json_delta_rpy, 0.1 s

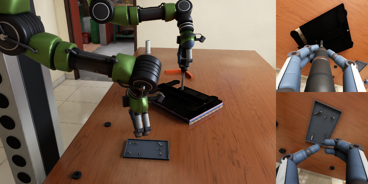R 384 -147 80, 0 0 -100, 50 -87 0, 10, tips 0 -14 129, 12 13 131, -12 13 131. L 525 237 181, 0 0 -100, 33 -94 0, 20, tips 0 19 145, 12 -17 146, -12 -19 146. Base. Camera 504 -751 511, -17 89 -42, 98 18 -2

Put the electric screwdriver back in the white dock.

{"left": {"grip": 0.04}}
